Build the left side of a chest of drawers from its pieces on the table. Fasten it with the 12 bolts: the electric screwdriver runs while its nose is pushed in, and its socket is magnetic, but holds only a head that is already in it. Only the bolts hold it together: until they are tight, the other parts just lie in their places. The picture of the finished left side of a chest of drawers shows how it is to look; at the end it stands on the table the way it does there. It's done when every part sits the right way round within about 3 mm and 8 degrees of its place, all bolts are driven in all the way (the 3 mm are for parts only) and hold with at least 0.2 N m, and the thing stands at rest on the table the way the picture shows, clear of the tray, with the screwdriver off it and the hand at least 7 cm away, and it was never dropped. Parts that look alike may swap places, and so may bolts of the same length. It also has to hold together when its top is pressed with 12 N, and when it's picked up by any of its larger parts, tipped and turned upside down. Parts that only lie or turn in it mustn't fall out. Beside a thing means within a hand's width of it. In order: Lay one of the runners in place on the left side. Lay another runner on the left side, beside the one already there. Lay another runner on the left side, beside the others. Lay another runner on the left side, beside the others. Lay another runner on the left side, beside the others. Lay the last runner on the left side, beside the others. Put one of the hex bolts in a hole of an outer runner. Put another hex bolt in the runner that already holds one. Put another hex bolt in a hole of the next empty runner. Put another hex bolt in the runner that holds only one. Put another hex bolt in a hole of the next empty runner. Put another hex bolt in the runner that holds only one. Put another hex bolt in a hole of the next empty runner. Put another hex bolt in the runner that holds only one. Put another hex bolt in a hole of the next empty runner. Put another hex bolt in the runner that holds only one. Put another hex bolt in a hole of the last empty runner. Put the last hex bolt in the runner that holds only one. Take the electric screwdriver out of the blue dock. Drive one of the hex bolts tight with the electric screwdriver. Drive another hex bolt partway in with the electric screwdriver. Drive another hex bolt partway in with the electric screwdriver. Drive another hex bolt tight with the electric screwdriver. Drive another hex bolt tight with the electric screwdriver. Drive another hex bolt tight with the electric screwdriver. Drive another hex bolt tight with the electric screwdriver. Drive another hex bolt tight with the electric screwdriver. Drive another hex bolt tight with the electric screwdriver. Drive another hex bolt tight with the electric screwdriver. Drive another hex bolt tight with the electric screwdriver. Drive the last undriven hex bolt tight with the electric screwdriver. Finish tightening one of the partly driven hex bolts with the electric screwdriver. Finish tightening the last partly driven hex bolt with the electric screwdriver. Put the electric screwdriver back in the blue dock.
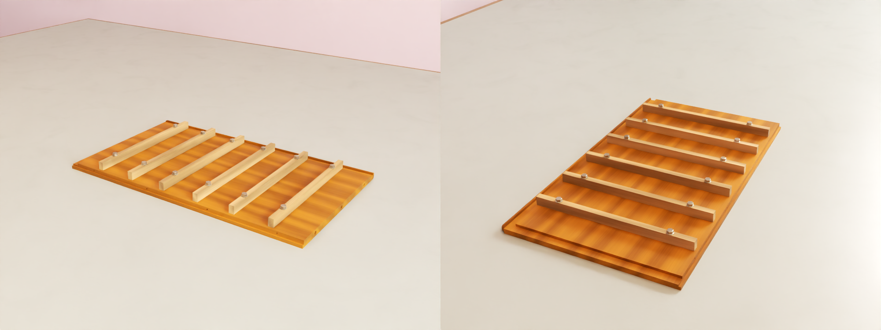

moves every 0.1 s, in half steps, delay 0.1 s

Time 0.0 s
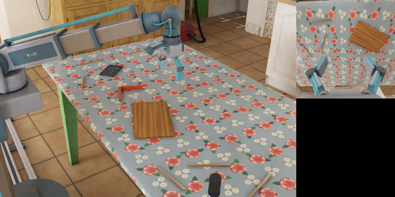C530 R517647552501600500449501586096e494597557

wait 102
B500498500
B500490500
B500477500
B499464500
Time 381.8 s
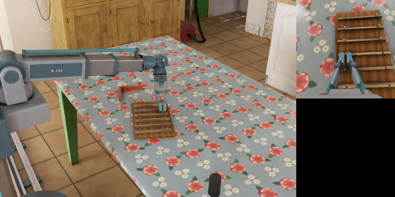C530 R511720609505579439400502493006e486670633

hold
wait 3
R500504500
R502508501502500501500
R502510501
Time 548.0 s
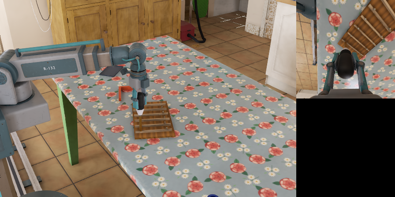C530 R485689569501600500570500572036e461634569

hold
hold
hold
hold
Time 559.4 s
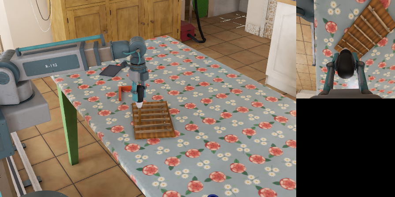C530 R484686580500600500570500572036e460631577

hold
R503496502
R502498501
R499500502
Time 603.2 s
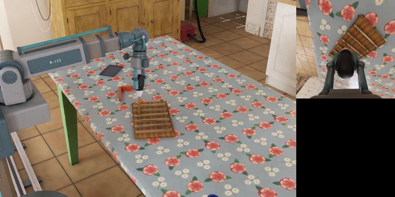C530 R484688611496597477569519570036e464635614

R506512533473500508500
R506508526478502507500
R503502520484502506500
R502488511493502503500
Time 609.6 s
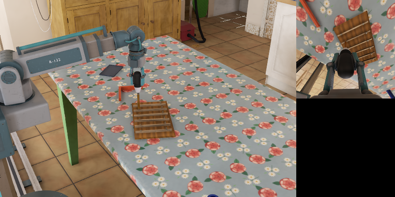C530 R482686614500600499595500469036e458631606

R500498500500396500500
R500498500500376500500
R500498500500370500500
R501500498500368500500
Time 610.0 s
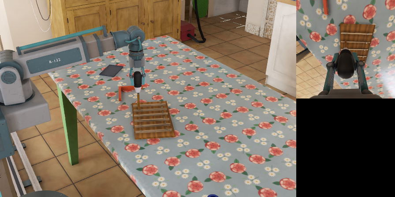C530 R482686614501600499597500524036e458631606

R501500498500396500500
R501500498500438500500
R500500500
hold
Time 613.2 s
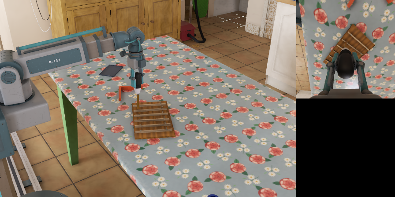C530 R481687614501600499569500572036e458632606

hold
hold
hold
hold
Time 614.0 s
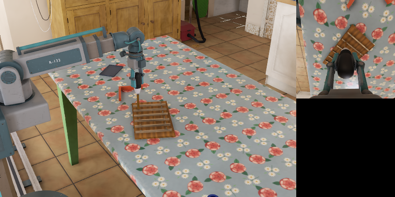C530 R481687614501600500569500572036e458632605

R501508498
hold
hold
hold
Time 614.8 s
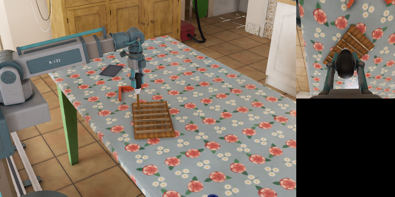C530 R481687614501600500569499572036e458633605

hold
hold
hold
hold
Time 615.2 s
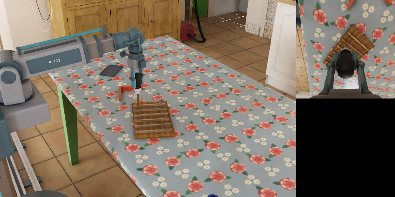C530 R481687614501600500569499572036e458633605

hold
hold
hold
hold
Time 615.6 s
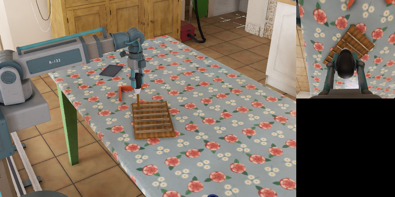C530 R481687614501600500569499572036e458633605

hold
hold
hold
hold
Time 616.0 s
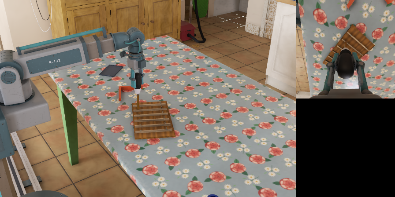C530 R481687614501600500569500572036e458633605

hold
hold
hold
hold
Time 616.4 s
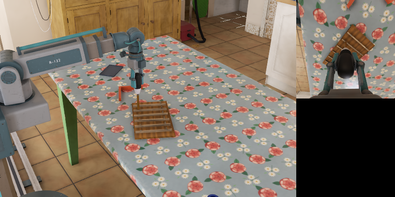C530 R481688614501600500569500572036e458633605

hold
hold
hold
hold
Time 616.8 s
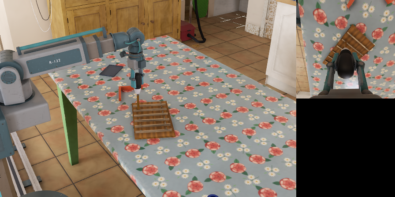C530 R481688614501600500569500572036e458633605

hold
hold
hold
hold
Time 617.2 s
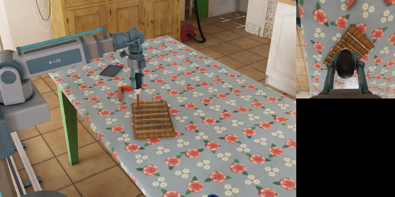C530 R481688614501600500569500572036e458633605

hold
hold
hold
hold
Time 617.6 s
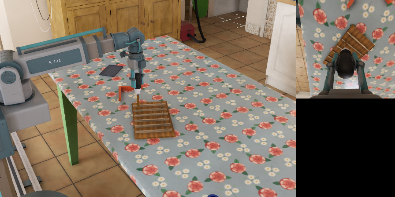C530 R481688614501600500569500572036e458633605

R500506500
R500508500
hold
R500510500
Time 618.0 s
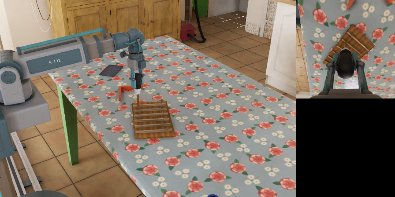C530 R481688614501600500569500572036e458633605

R501510498
R501512498
R500512500
R500514500
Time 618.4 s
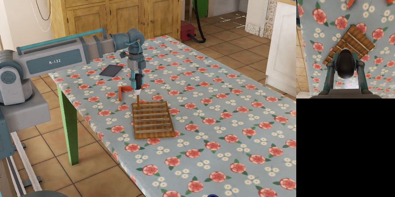C530 R481688614501600500569499572036e458634605

hold
R500516500
R500518500
R500520500
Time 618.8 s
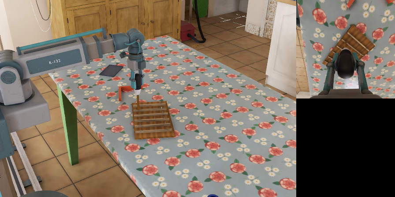C530 R481689614501600500569499572036e458634605

R500522500
hold
R500524500
hold
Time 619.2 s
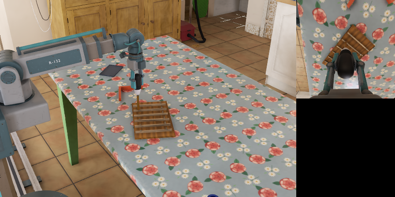C530 R481689614501600500569499572036e458634605

hold
hold
hold
hold
hold
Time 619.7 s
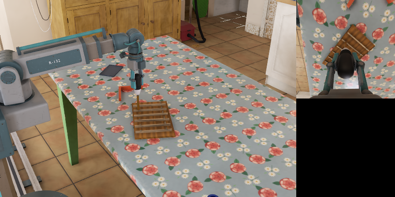C530 R481689614501600500569499572036e458634605

hold
hold
hold
hold
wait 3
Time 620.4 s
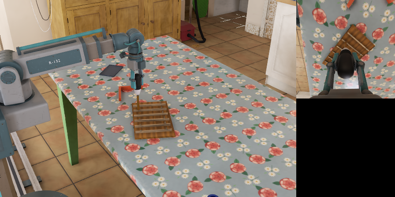C530 R481689614501600500569499572036e458634605

hold
hold
hold
hold
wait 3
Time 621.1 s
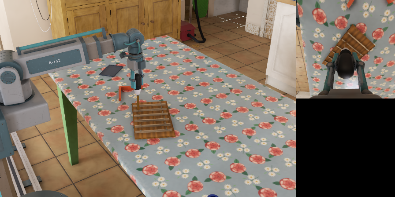C530 R481689614501600500569499572036e458634605

hold
hold
hold
hold
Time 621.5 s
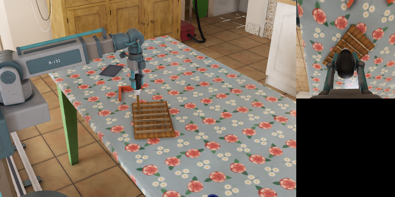C530 R481689614501600500569499572036e458634605

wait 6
R500520500
R500512500
R502502501
R502500501498500503500
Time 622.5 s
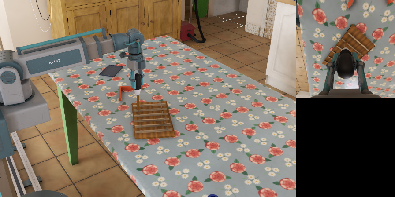C530 R481689614501600500569499572036e458634605

R503498507495500504500
R504500512490500503500
R505502521485500504500
R506504529479500505500
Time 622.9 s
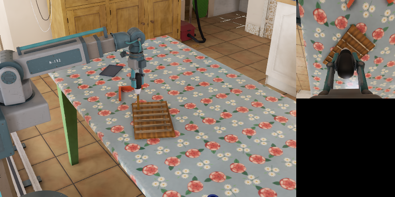C530 R482688615500600497569502572036e459633607

R509506533474500506500
R510508539470500508500
R510510539467500509500
R510512539467500509500
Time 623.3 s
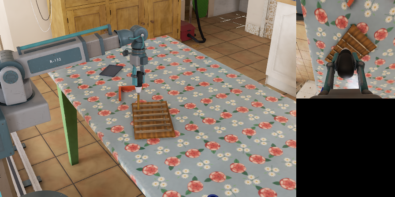C530 R483688620497599483569514571036e463634618

R510512539469500510500
R509512533471502509500
R508510527475502507500
R506504519482500505500
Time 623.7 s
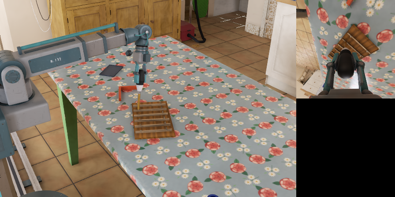C530 R485690627492594466568530567036e468637633

R504494512
R502472504500500500500
R500454500511500498500
R499452494523500494500
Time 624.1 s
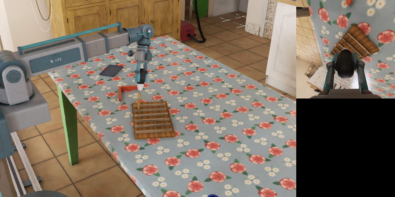C530 R485689629490591459567536564036e470638639

R497460490533500491500
R498472489537500489500
R496482488539500490500
R498490489535500493500
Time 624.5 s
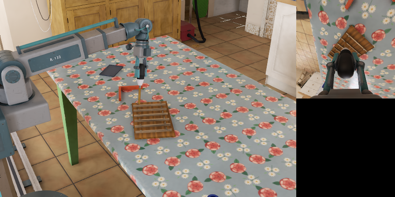C530 R485682628494596474569523569036e467630630

R497496490530500492500
R499502492526500494500
R499508494521500495500
R498514496515500496500
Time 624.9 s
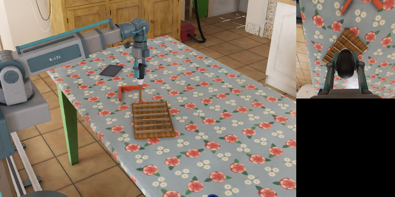C530 R485681626498600493569506572036e464628619

R498516499
R498512499504500498500
hold
hold
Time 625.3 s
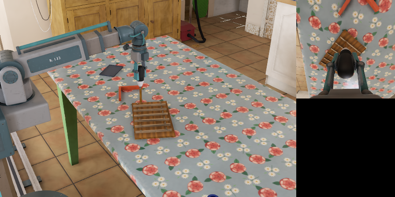C530 R485684626500600499569500572036e462630615

hold
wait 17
R490498500
R478500499
R474500499
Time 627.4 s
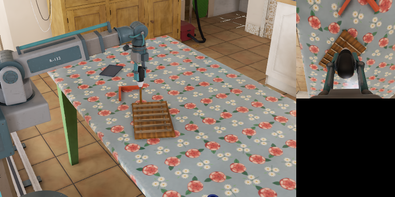C530 R484684626500600500569500572036e462630615

R477500498
R486500500
R493502500
hold
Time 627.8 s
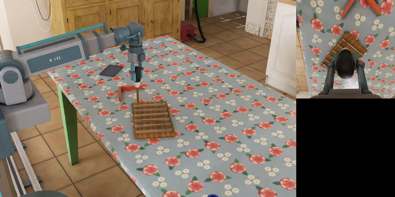C530 R481685626501600500569500572036e458630615

R500502500
R500502500
R500504500500502500500
R500502500500534500500
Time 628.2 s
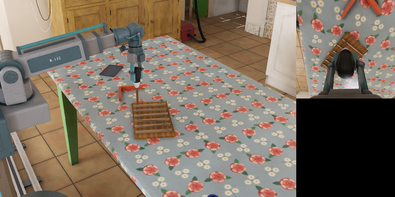C530 R480685626500600500569500572036e458631615

R500500500500576500500
R498500499500610500500
R498500499500626500500
R498500499500630500500
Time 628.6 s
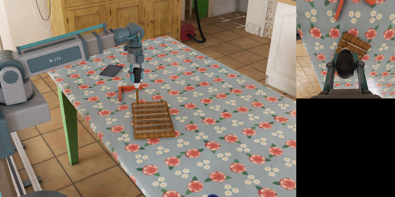C530 R480686626500600500589500545036e458631615

R500498500499630502500
R499498502499600502500
R499500502500556500500
R499500502500490500500
